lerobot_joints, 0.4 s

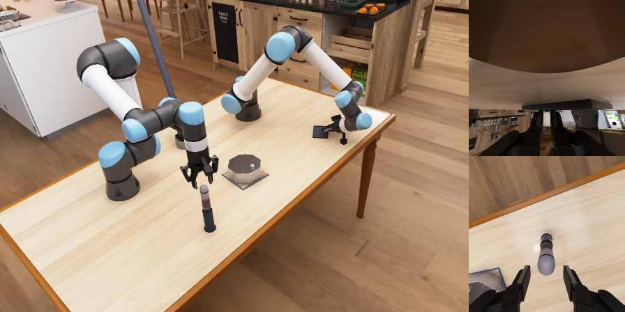R joints -6 -2 108 106 90 14, 534 -332 238, 0 0 -100, -34 -94 0, 50. L joints -16 40 90 77 117 -19, 510 524 26, -81 23 -54, -28 -96 0, 10. Camera 1403 -985 1093, -59 56 -58, 72 69 -8
{"right_j1.pos": -5.6, "right_j2.pos": -1.6, "right_j3.pos": 107.7, "right_j4.pos": 105.8, "right_j5.pos": 90.1, "right_j6.pos": 14.5, "right_grip.pos": 58, "left_j1.pos": -15.9, "left_j2.pos": 40.1, "left_j3.pos": 90.1, "left_j4.pos": 76.6, "left_j5.pos": 116.9, "left_j6.pos": -18.7, "left_grip.pos": 12}

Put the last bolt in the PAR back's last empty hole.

{"right_j1.pos": -5.6, "right_j2.pos": -1.6, "right_j3.pos": 107.7, "right_j4.pos": 105.8, "right_j5.pos": 90.1, "right_j6.pos": 14.5, "right_grip.pos": 58, "left_j1.pos": -16.0, "left_j2.pos": 40.2, "left_j3.pos": 90.3, "left_j4.pos": 76.9, "left_j5.pos": 116.9, "left_j6.pos": -18.7, "left_grip.pos": 6}
